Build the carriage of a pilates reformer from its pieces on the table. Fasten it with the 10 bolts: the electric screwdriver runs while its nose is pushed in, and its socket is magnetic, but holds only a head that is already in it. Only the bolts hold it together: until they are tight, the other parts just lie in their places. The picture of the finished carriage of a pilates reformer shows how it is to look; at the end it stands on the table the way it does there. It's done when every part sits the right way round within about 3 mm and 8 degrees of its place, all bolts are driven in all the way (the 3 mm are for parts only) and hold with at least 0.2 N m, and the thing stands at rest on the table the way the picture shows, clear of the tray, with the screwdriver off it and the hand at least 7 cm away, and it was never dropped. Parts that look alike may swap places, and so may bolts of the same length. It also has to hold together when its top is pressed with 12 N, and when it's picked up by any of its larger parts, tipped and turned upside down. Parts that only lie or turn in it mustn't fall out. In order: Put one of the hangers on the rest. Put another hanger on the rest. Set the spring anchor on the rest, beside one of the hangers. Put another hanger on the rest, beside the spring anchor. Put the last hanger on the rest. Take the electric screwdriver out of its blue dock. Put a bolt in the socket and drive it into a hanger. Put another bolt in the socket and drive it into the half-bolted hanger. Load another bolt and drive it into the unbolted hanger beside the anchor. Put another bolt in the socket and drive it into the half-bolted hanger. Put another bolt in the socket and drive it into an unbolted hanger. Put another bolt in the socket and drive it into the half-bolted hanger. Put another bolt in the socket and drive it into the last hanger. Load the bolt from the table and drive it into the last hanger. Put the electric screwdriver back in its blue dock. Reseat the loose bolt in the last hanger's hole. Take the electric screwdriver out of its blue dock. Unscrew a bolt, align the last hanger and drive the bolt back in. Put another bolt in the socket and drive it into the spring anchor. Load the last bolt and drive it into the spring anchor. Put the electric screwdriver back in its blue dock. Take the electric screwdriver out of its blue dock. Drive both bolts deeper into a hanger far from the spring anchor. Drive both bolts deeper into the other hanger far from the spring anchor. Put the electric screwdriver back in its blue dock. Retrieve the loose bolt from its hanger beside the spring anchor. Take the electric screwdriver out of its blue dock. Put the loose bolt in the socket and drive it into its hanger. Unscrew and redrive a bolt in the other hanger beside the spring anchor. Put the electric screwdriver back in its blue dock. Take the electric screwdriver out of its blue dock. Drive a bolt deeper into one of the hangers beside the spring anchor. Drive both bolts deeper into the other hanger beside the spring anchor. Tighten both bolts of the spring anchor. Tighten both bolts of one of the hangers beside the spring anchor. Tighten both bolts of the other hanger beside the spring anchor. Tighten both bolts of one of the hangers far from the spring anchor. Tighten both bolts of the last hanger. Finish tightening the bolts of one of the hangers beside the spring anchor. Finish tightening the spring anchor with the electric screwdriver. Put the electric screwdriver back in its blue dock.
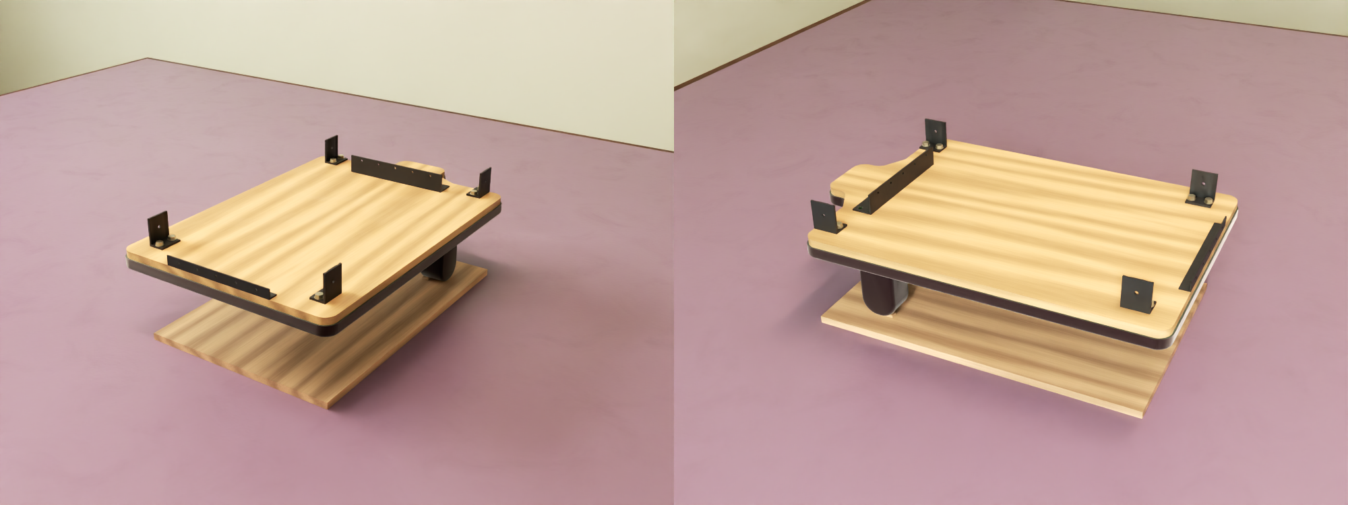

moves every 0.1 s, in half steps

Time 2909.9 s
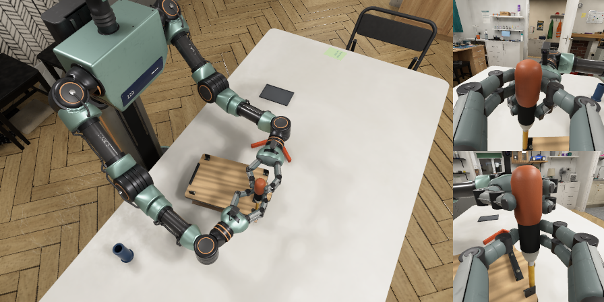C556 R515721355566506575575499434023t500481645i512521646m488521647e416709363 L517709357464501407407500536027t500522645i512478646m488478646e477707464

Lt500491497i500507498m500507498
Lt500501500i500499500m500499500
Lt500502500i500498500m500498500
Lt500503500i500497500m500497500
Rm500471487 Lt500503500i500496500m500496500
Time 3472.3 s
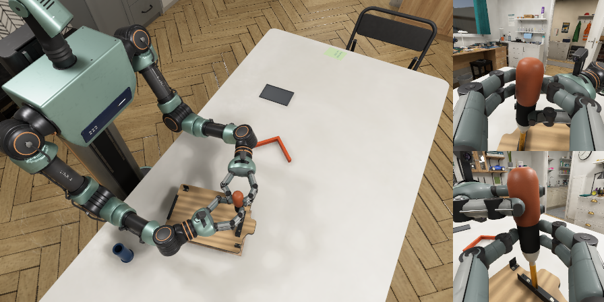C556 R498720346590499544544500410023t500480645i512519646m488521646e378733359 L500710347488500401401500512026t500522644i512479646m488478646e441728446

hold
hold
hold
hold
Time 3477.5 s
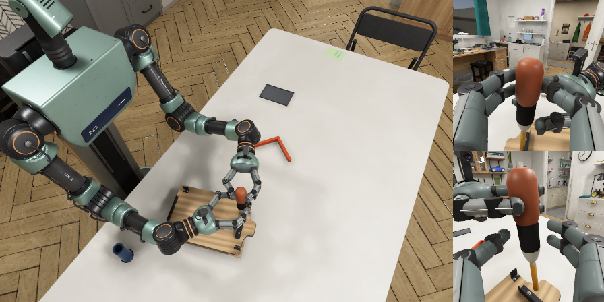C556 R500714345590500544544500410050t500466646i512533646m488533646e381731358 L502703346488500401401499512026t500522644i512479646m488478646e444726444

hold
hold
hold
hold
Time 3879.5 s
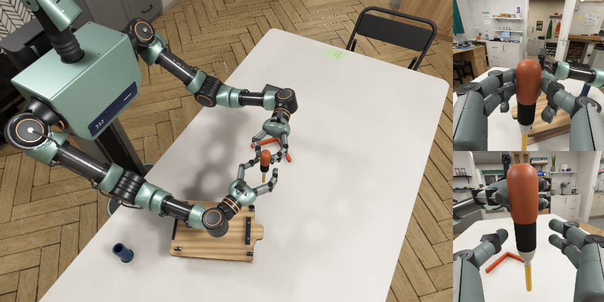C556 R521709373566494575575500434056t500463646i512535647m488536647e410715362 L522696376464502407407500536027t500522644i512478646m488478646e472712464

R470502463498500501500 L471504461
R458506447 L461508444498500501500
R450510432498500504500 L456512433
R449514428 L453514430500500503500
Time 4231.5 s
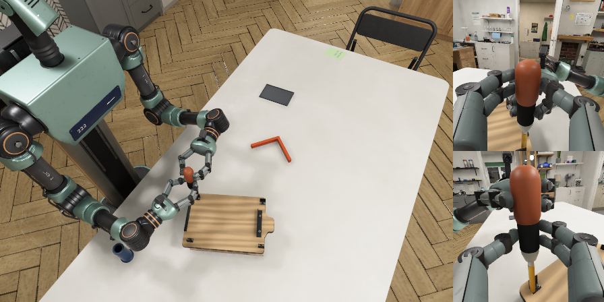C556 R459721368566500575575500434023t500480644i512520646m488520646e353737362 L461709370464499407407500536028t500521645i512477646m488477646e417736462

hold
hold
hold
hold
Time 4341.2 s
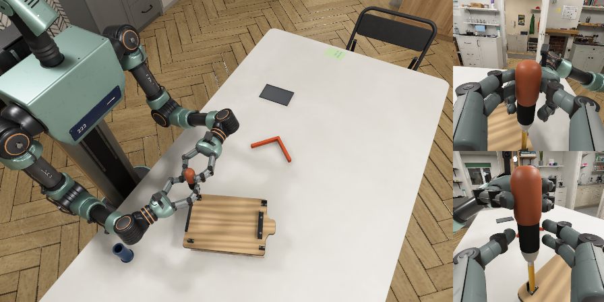C556 R460719366576500565565501424035t500474646i512526647m488526647e349738366 L462707368452505413413499548027t500522645i512477646m488477646e426732456

Rt500505500i500495500m500495500
Rt500505500i500495500m500495500
Rt500505500i500495500m500495500
Rt500506498i500496499m500496499
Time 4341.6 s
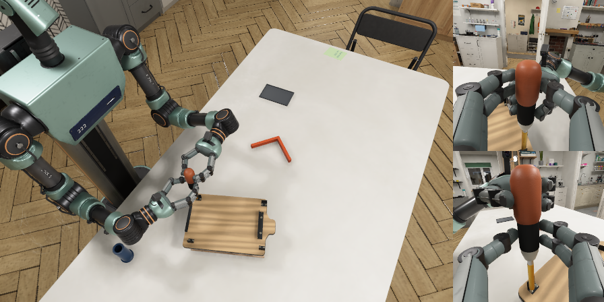C556 R460719366576500565565501424026t500478646i512522647m488522647e349738366 L462707368451505413413499549027t500522645i512477646m488477646e426732456

Rt500518492i500486495m500486495
Rt500530484i500477490m500477490
Rt500532482i500474488m500474488 L498498501
Rt500532482i500473488m500473488
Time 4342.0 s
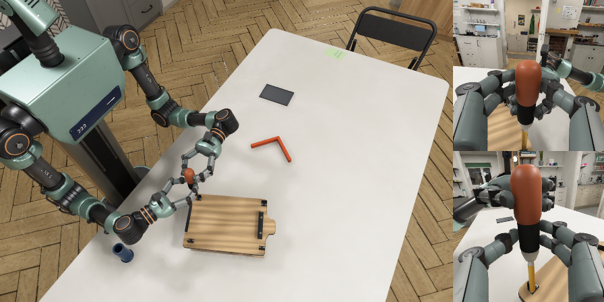C556 R460719366576500565565501424023t500481645i512520646m488520646e349738366 L462707368452505413413499548028t500522645i512477646m488477646e426732456

Rt500532483
Rm500474489
hold
hold
hold
hold
hold
hold
hold
hold
hold
hold
Rt500531483
hold
Li500526490
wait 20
Rm500473488
hold
hold
hold
hold
hold
hold
hold
hold
hold
hold
hold
R498498504 L498498504
R500498507 L499498506
R500500507 L499500506
Rt500531484
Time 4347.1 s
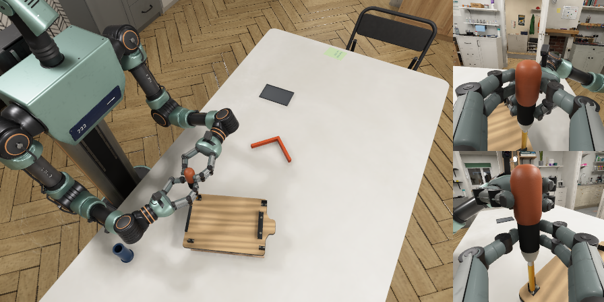C556 R461719366576500565565501424023t500481645i512520646m488520646e349738367 L462707368452505413413499548028t500522645i512477646m488477646e426732457

R498502501 L498500501
L498500501
R498502501 L498500501
R497502502 L498502501
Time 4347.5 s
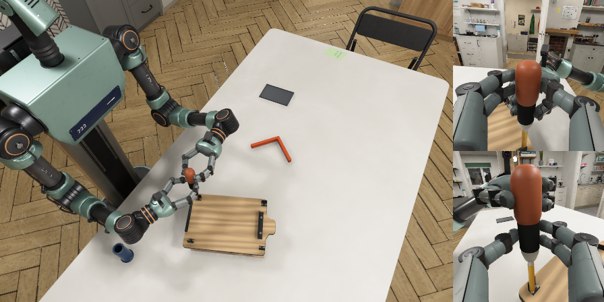C556 R461720366576500565565501424023t500481645i512520646m488520646e349738367 L463708368452505413413499548028t500522645i512477646m488477646e426732457

R497502502 L498502501
R496502501 L497502500
R496502501 L497502500
R497502502 L498502501
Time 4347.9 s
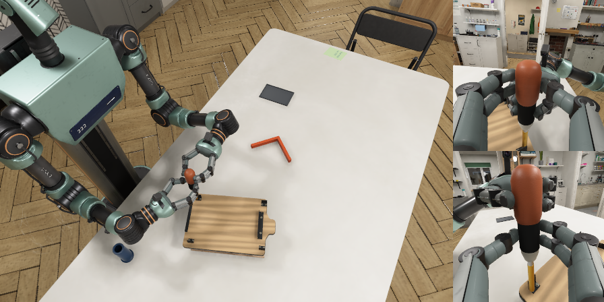C556 R460721366576500565565501424023t500481645i512520646m488520646e348738367 L462708368452505413413499548028t500522645i512477646m488477646e426732457

R498504501 L498504501
R498508501 L500508500
R498506501 L500508500
R498508501 L498510501
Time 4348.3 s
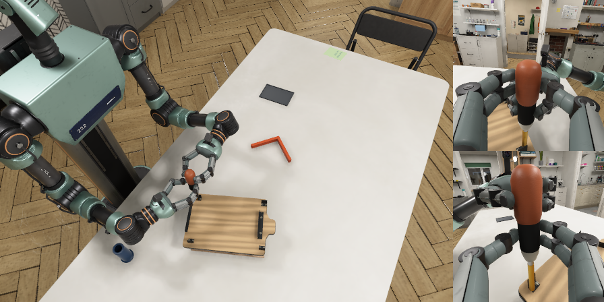C556 R460722366576500565565501424023t500481645i512520646m488520646e348738367 L462710368451504413413499549028t500522645i512477646m488477646e426732457

R498508501
R498504501 Lm500527489
R498498501 L498500501
R498494501500500500500 L498496501
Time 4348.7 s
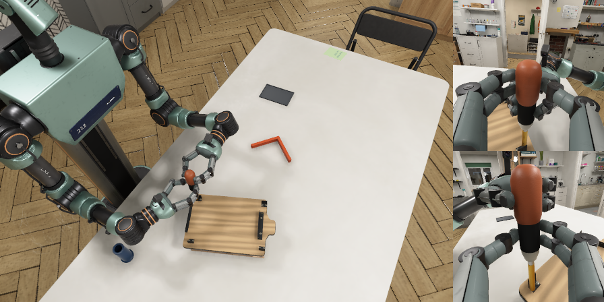C556 R460722366576500565565501424022t500481644i512520646m488521646e348738367 L462710368452504413412499548028t500522645i512477646m488477646e425732457

R498492501 L498494501
L498494501
hold
hold
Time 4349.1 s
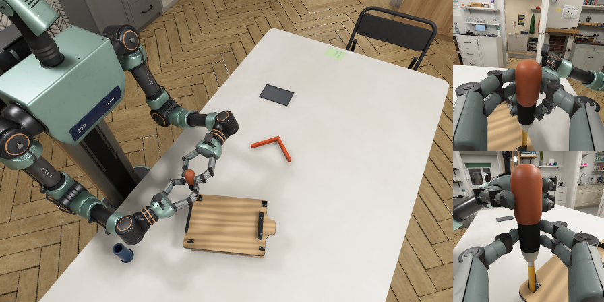C556 R460722366576499565565501424023t500481644i512520646m488520646e348738367 L462710368452505413412499548028t500522645i512477646m488477646e426732457

R497496502
L500498503
hold
hold
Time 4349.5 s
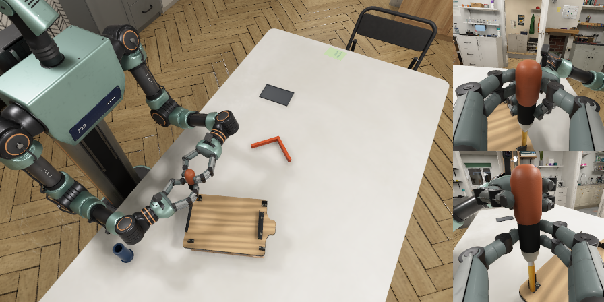C556 R460722366576499565565501424023t500481644i512520646m488521646e348738367 L462709368452505413413499548028t500522645i512477646m488477646e426732457

L498498501
Rt500530485
hold
R498498501500496500500t500516494i500485495m500485495 L498498501500498500500
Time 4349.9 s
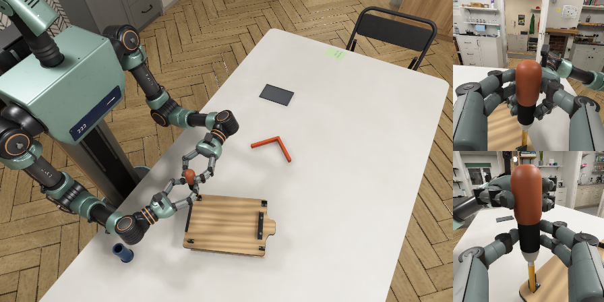C556 R460722366576499565565501424023t500481644i512520646m488521646e348738367 L462709368452505413413499548028t500522645i512477646m488477646e426732457

R498496501500490500500t500501500i500499500m500499500 L497496502500490500500
R498496501500488500500t500499500i500501500m500501500 L497496502500488500500
R498496501t500498500i500502500m500502500 L496494501
R500494500t500497500i500503500m500503500
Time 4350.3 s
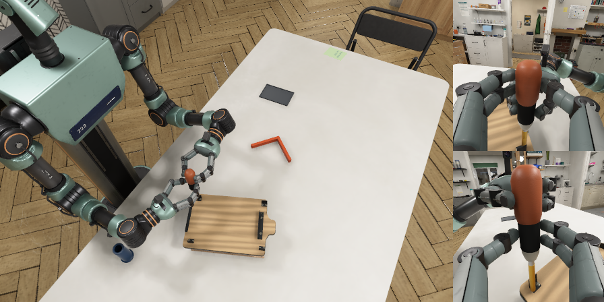C556 R460721366572499569569501428027t500479645i512523647m488523647e351737365 L462709368457505410410499543028t500522645i512477646m488477646e423734458

Rt500492500i500507500m500507500 L498494501
R498496501t500491500i500507500m500507500
Rm500505500 L498492501
R498496501i500502500 L497490502
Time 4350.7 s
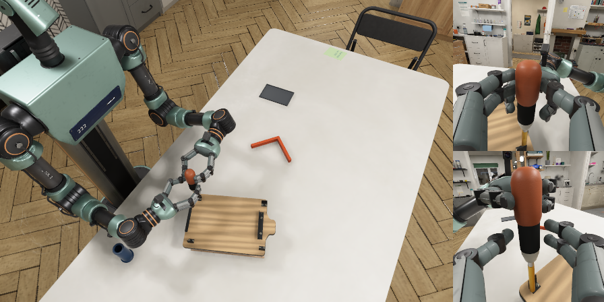C556 R460721366572499569569501428042t500470645i512529647m488530647e351737365 L462709368457505410410499543028t500522645i512477646m488477646e423733458

R498494501
R498492501 L498494504
R498494501 L500494503
R498494501 L498492501500502500500
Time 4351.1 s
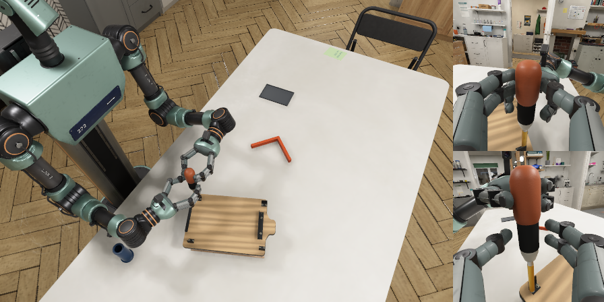C556 R461720366572499569569501428044t500469645i512530647m488530647e351737364 L462708368457505410410499543027t500522645i512477646m488477646e423733458

R497492502500504500500 L498490501500504500500
R497492502500508500500 L498490501500508500500
R497492502500510500500 L498492501500508500500
L498492501500508500500
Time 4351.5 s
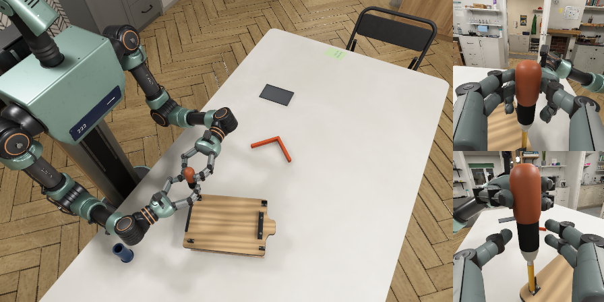C556 R460719366575500566566501425044t500469645i512530647m488530647e349738366 L462706368453505412412499547027t500522645i512477646m488477646e426732457

hold
hold
hold
L498498501
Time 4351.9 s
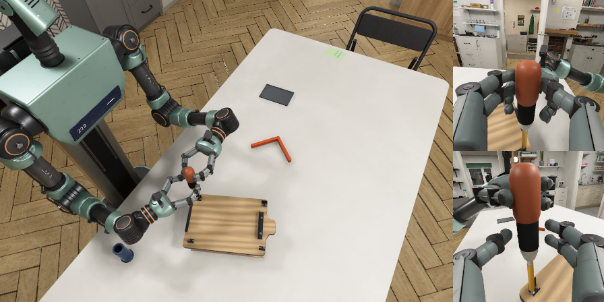C556 R460719366576500565565501424044t500469645i512530647m488530647e349738367 L462706368451505413413499549027t500522645i512477646m488477646e427732457

hold
hold
hold
hold
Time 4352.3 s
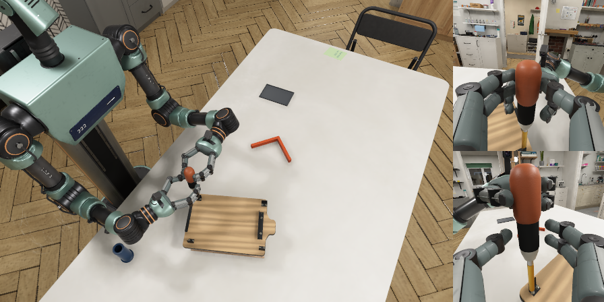C556 R460719366576500565565501424044t500469645i512530647m488530647e349738367 L462706368451505413413499549027t500522645i512477646m488477646e427732457

hold
hold
hold
hold
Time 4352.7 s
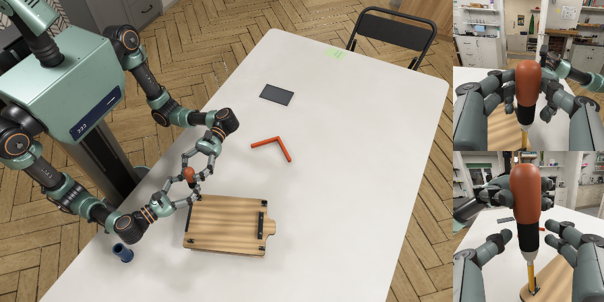C556 R460719366576500565565501424044t500469645i512530647m488530647e349738367 L462706368451505413413499549027t500522645i512477646m488477646e427732457

hold
hold
hold
hold
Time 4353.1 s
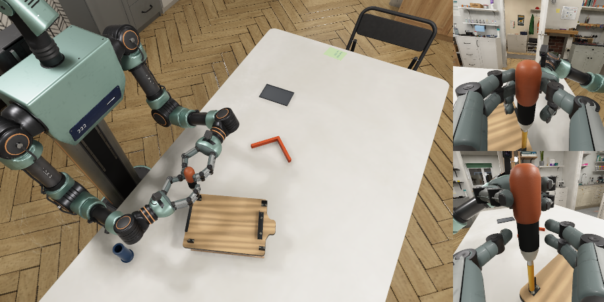C556 R460719366576500565565501424044t500469645i512530647m488530647e349738367 L462706368451505413413499549027t500522645i512477646m488477646e427732457

hold
hold
hold
hold
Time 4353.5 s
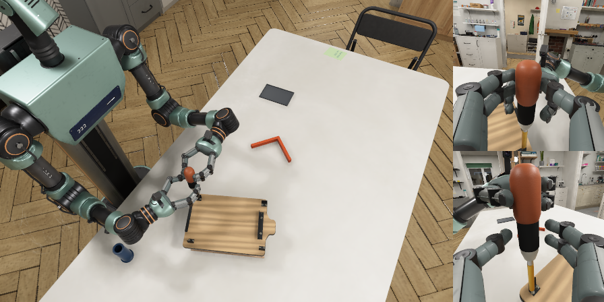C556 R460719366576500565565501424044t500469645i512530647m488530647e349738367 L462706368451505413413499549027t500522645i512477646m488477646e427732457

hold
hold
hold
hold
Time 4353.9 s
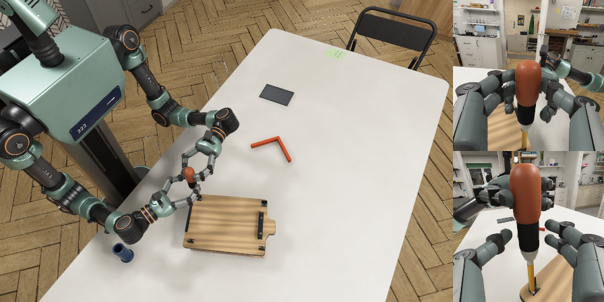C556 R460719366576500565565501424044t500469645i512530647m488530647e349738367 L462706368451505413413499549027t500522645i512477646m488477646e427732457

hold
hold
hold
hold
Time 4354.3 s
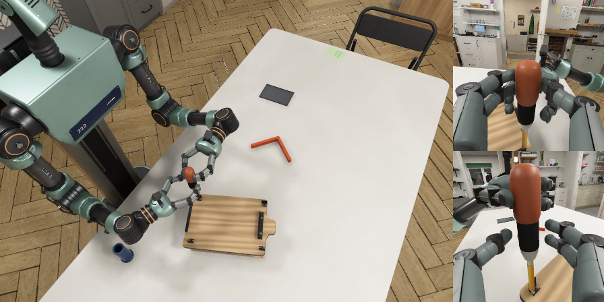C556 R460719366576500565565501424044t500469645i512530647m488530647e349738367 L462706368451505413413499549027t500522645i512477646m488477646e427732457

hold
hold
hold
hold
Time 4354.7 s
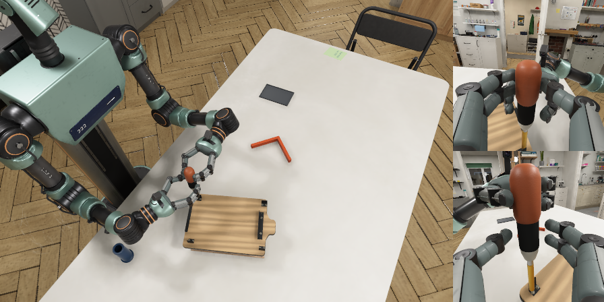C556 R460719366576500565565501424044t500469645i512530647m488530647e349738367 L462706368451505413413499549027t500522645i512477646m488477646e427732457

hold
hold
hold
hold
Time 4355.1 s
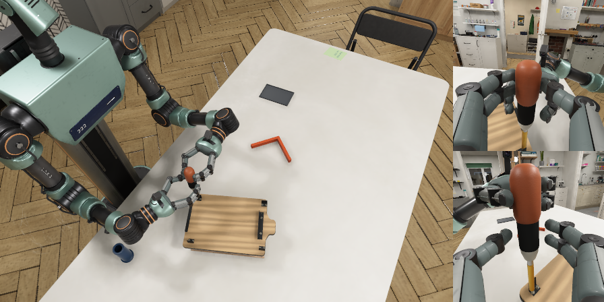C556 R460719366576500565565501424044t500469645i512530647m488530647e349738367 L462706368451505413413499549027t500522645i512477646m488477646e427732457

hold
hold
hold
hold
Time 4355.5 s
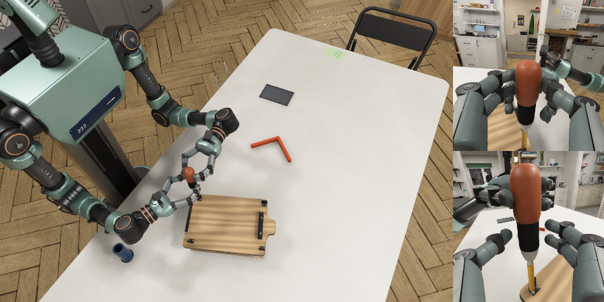C556 R460719366576500565565501424044t500469645i512530647m488530647e349738367 L462706368451505413413499549027t500522645i512477646m488477646e427732457

hold
hold
hold
hold
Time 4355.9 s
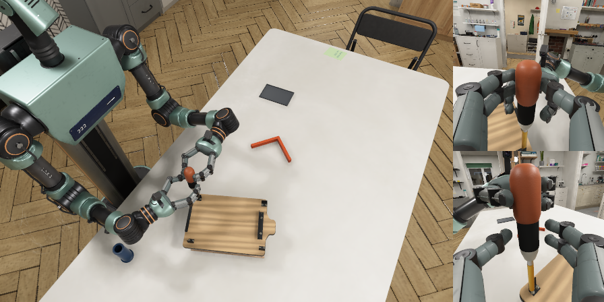C556 R460719366576500565565501424044t500469645i512530647m488530647e349738367 L462706368451505413413499549027t500522645i512477646m488477646e427732457

hold
hold
hold
hold
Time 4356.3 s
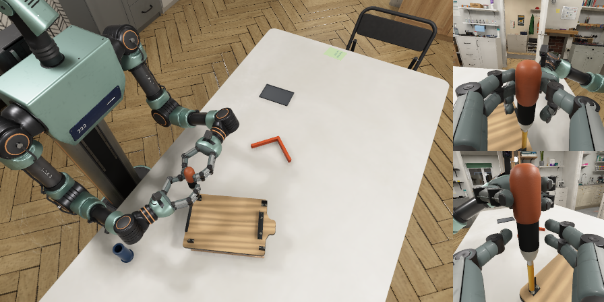C556 R460719366576500565565501424044t500469645i512530647m488530647e349738367 L462706368451505413413499549027t500522645i512477646m488477646e427732457

hold
hold
hold
hold
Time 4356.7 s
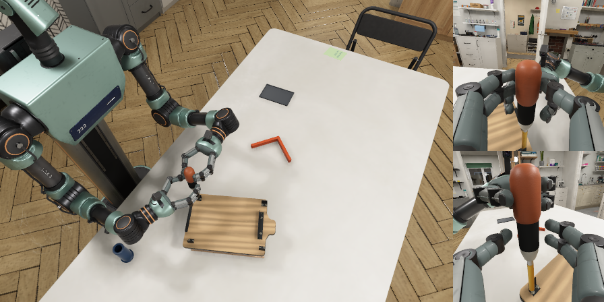C556 R460719366576500565565501424044t500469645i512530647m488530647e349738367 L462706368451505413413499549027t500522645i512477646m488477646e427732457

hold
hold
Rt500497501i500503500m500503500
R498492501t500494501i500506500m500506500 L498492501
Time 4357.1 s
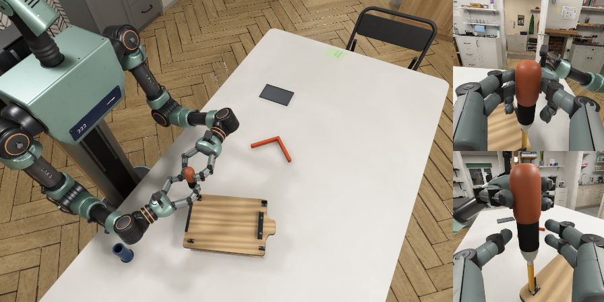C556 R460719366576500565565501424045t500469645i512530647m488531647e349738367 L462706368451505413413499549027t500522645i512477646m488477646e427732457

R498486501t500494500 L498488501
R498478501 L498476501
R498470501 L498466501
R498462501 L498460501
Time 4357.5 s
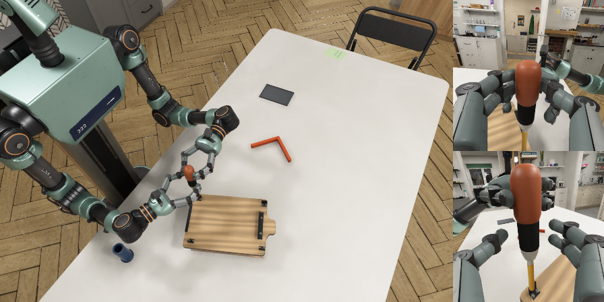C556 R460715366576500565565501424056t500463645i512535647m488536647e350738366 L463702368451505413413499549027t500522645i512477646m488477646e428731456

R497462502 L496462501
R497468502 L496470501
R498476501 L498478501
R498488501 L498488501
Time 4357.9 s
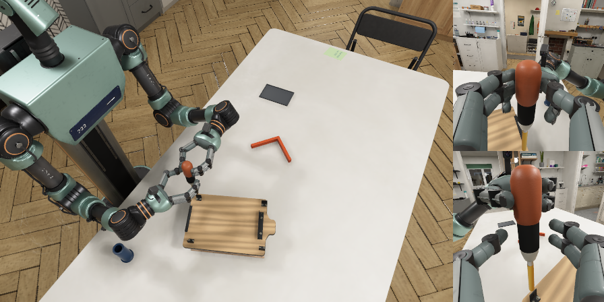C556 R460709366576500565565501424056t500463645i512536647m488536647e352737365 L462697368451505413413499549027t500522645i512477646m488477646e430730455

hold
hold
hold
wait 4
B499499500
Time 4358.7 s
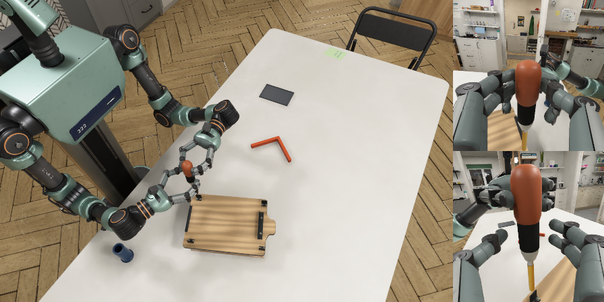C556 R460708366576500565565501424056t500463645i512536647m488536647e352737365 L462696368451505413413499549027t500522645i512477646m488477646e430730454

B493492500
B484480500
B474467500
B467459499
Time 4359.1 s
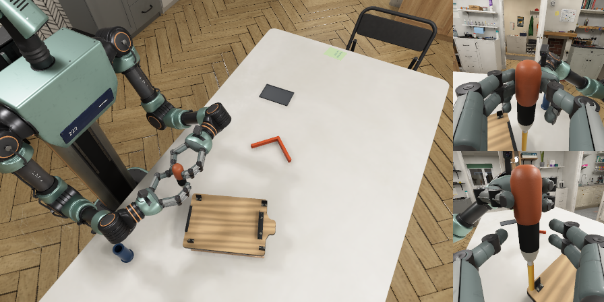C556 R450709363576500565565501424056t500463645i512536647m488536647e343737362 L452696364451504413413498549027t500522645i512477646m488477646e421730451

B464457499
B467461499
B476470500
B486482500
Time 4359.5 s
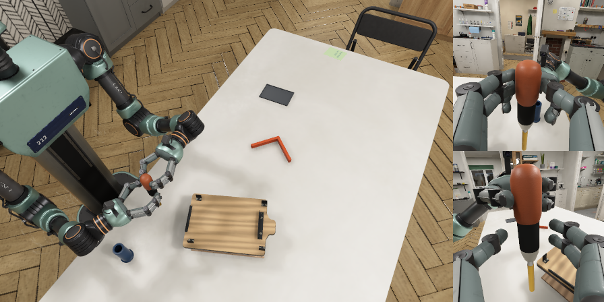C556 R430708355576499565565501424056t500463645i512536647m488536647e324737355 L432696357451505413413499549027t500522645i512477646m488477646e402730444

hold
hold
hold
R497496502
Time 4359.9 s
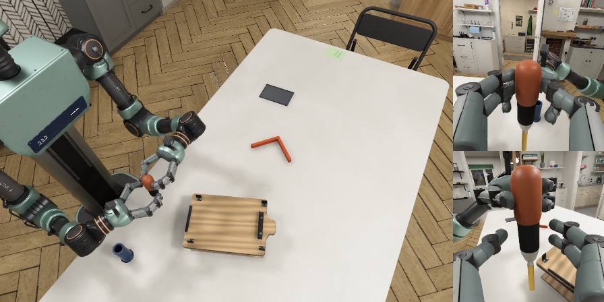C556 R432709355576500565565501424056t500463645i512536647m488536647e323737354 L434696357451504413413498549027t500522645i512477646m488477646e400730443

hold
hold
hold
hold
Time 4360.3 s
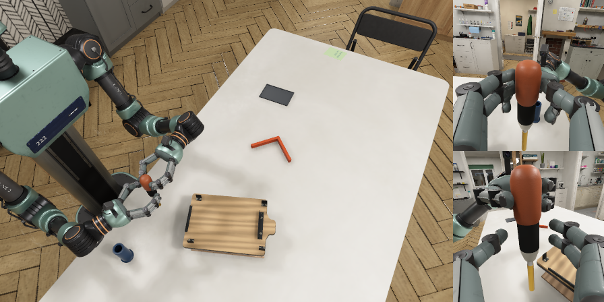C556 R431708355576500565565501424056t500463645i512536647m488536647e322737354 L433696357451505413413499549027t500522645i512477646m488477646e400730443

hold
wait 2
R497498500
R505498494 L505498494
R514498482500498500500 L514500485500498500500
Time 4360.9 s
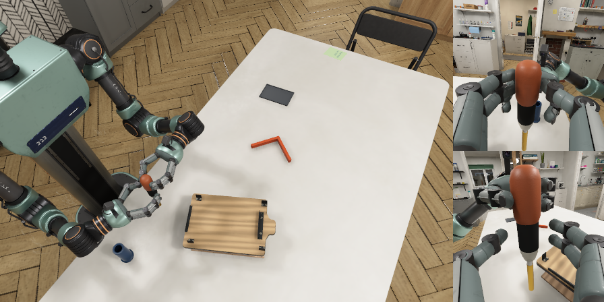C556 R431708355576500565565501424056t500463645i512536647m488536647e322737353 L433696356451505413413499549027t500522645i512477646m488477646e400730443

R531502467497496500500 L529502469500494500500
R544506455497492500500 L542506456499492498500
R556508441497492500500 L554508442499490498500
R562508432497490500500 L561508435499488498500
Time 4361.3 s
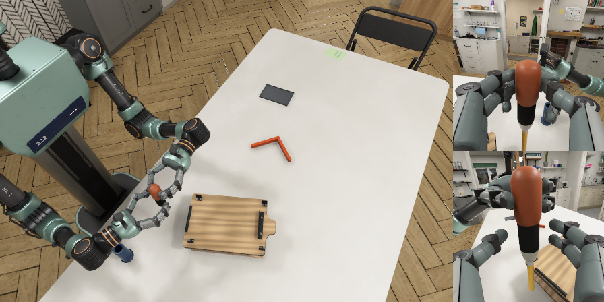C556 R440710346573500569569500427056t500463645i512536647m488536647e332734343 L442698348455504411411499545027t500522645i512477646m488477646e405726437

R565510430497490500500 L563506434500488500500
R564510432497490500500 L560506436500488500500
R554510445498492501500 L551510445500488497500
R539510461498494501500 L539512461500490497500
